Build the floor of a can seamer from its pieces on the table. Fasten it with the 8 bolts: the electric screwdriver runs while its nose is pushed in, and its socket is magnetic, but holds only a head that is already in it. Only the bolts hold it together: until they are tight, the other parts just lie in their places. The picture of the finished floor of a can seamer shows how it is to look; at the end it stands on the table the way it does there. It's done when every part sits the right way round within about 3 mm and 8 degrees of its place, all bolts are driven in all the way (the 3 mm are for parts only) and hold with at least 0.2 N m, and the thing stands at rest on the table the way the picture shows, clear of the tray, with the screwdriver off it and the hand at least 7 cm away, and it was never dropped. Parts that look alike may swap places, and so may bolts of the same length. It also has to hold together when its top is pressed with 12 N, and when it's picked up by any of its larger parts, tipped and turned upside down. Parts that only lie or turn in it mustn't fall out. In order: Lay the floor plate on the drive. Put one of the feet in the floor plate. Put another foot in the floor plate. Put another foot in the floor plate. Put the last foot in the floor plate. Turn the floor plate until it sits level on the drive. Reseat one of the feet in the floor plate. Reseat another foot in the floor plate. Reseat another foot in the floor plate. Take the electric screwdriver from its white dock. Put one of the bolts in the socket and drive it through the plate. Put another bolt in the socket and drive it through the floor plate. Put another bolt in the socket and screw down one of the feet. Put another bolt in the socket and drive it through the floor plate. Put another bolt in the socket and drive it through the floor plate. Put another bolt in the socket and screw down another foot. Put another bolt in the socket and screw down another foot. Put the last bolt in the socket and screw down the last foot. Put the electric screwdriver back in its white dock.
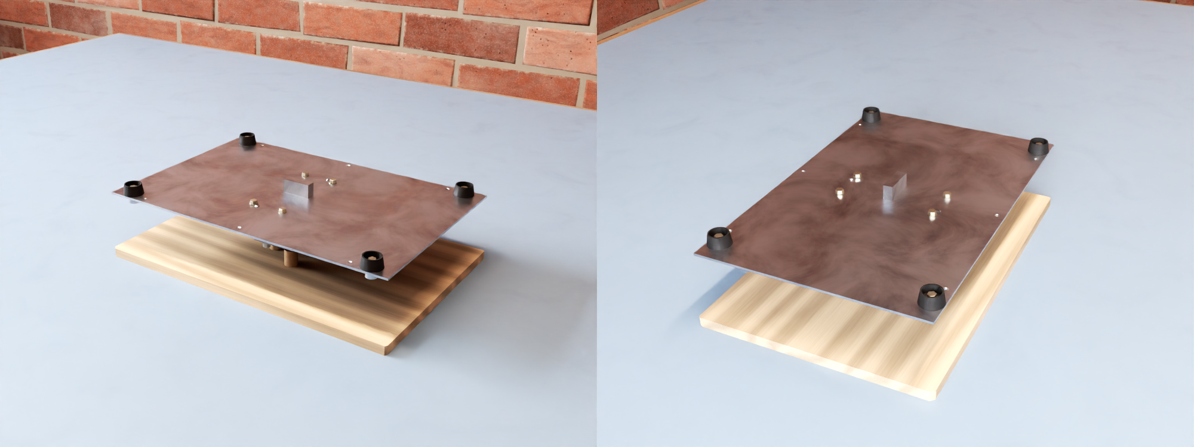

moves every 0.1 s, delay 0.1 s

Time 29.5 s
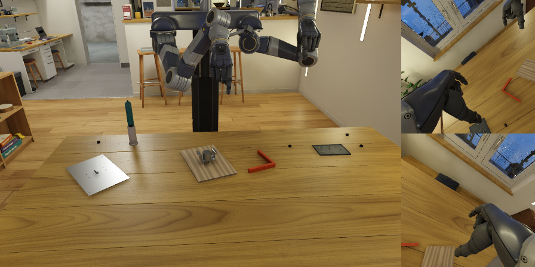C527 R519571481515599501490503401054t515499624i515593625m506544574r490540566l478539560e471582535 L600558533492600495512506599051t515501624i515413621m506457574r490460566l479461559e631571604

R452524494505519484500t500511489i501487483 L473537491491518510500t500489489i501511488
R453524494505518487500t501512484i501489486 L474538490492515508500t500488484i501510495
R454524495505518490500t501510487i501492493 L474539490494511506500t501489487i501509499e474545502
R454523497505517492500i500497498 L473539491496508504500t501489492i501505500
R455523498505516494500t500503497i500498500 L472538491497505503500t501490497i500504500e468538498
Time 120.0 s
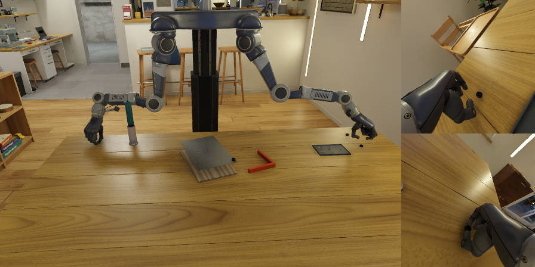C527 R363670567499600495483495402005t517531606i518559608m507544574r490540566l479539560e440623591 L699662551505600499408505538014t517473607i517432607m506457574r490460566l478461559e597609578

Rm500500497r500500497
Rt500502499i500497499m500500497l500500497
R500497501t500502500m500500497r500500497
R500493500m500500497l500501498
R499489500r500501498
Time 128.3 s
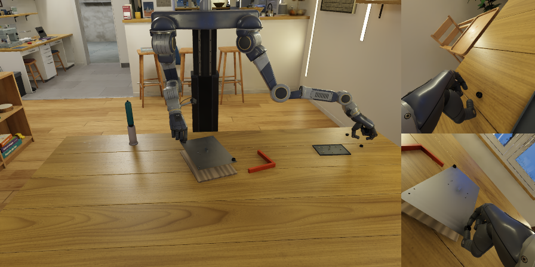C527 R476654536498600495533496406004t517532607i518559608m507544568r490541560l479540555e460615638 L699662551505600499408505538014t517473607i517432607m506457574r490460566l478461559e597609578

R499504501i501498499
Rt500500499i500499500
R499500501t500499500i500501500
Rt500497500i499503500
Rt500496501i499504500
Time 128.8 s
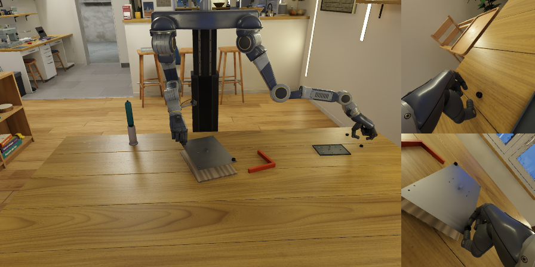C527 R476655536497600495533497406005t517532606i518560608m507544568r490541560l479540555e460614638 L699662551505600499408505538014t517473607i517432607m506457574r490460566l478461559e597609578

Rt500494501i499508500m500500501r500500501l500500501
Rt500496500i499507500m500500503r500500502l500500502
Rm500500504r500498503
Rm500500504r500499503l500500502
Ri500500499r500499503l500500502
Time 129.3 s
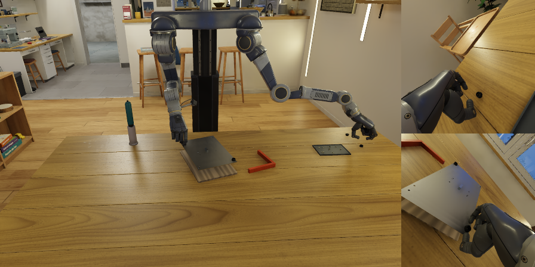C527 R476655535497600495533497406015t517526607i517568608m507544572r490540563l479540557e460615638 L699662551505600499408505538014t517473607i517432607m506457574r490460566l478461559e597609578

R499496501
R497486501i500499500r500500502l500499502
R494479502m499500501
R491480502
R491485502m500500501
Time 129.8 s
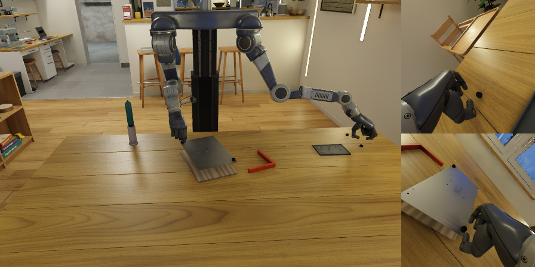C527 R475649536497600495533496406015t517526607i517567608m506544574r490540566l478539559e460615637 L699662551505600499408505538014t517473607i517432607m506457574r490460566l478461559e597609578

hold
R498498501
hold
hold
R499500501
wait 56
R498500500 L500499502500499500500
R489498495501505500500 L508499508500493500500
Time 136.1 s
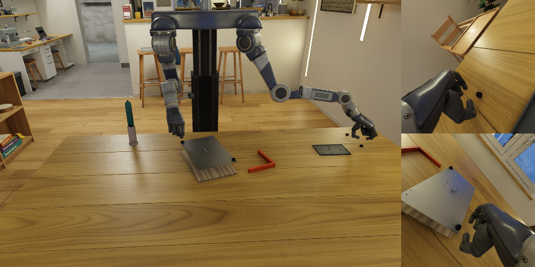C527 R473647536497600495533497406015t517526607i517567608m506544574r490540566l478539560e460615637 L699662551505600499408505538014t517473607i517432607m506457574r490460566l478461559e598609578

R478496488501510499500 L517499516500486500500
R468494482501514499500 L525498524500480500500
R462493478501517499500 L529498529500476500500
R459492477502519499500 L525498526500479499500
R460491478502519499500 L518498519500484499500
